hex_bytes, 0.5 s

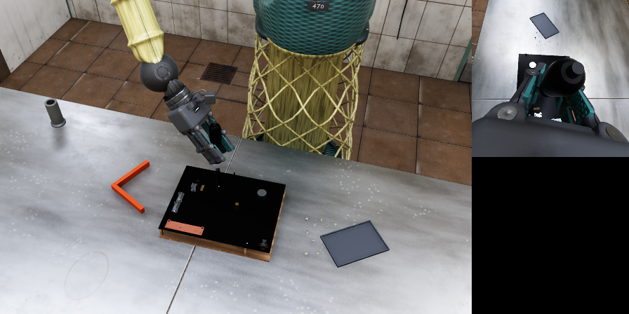R -43 778 754, 56 76 -32, -50 0 -86, 29. Base. Camera 1762, 0 73 69, 100 0 0

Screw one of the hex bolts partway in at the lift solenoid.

4EA8996BF9CB7FE5DBFFF800800800
